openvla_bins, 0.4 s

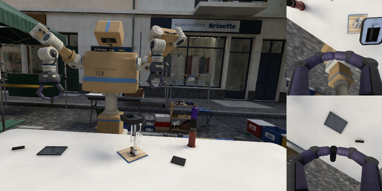R -470 26 740, 2 100 7, -85 6 -52, 9, tips 0 -14 130, 0 11 130. L 68 -36 808, -4 99 14, -80 5 -60, 0, tips 0 7 129, 0 -6 129. Base. Camera 409, 4 -99 -14

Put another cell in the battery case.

129 125 126 129 119 129 0 128 128 128 128 128 128 128 128 128 128 128 128 0 128 128 128 128 128 128 128 128 128
